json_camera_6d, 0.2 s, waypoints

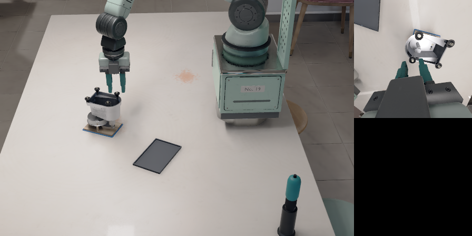R -199 -100 1792, 1 82 57, -100 3 -2, 32. Camera 1091, -1 -82 -57
{"arm": {"position": [-0.199, -0.100, 1.792], "rotation": [0.034, 0.573, -0.819, -0.999, 0.027, -0.022], "gripper": 0.032}}

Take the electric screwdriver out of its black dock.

{"arm": {"position": [-0.199, -0.107, 1.764], "rotation": [0.047, 0.572, -0.819, -0.999, 0.035, -0.033], "gripper": 0.066}}
